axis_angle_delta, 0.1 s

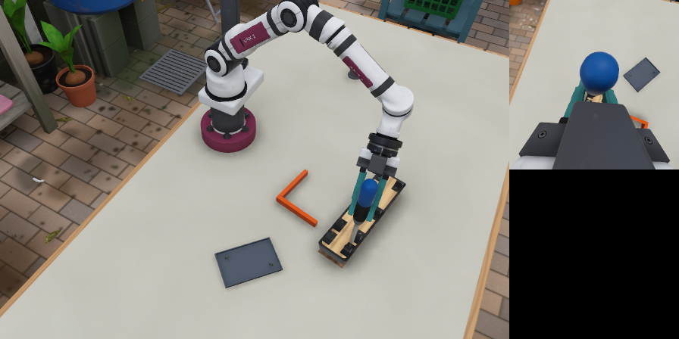R 484 -224 962, 7 -63 -77, -99 -10 0, 29. Camera 539 -804 1764, -31 55 -78, 87 49 1

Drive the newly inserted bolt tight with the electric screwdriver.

position: 0.1 0.0 -0.4; rotation: 0.11 -0.61 0.78 0.1; gripper: 0.0
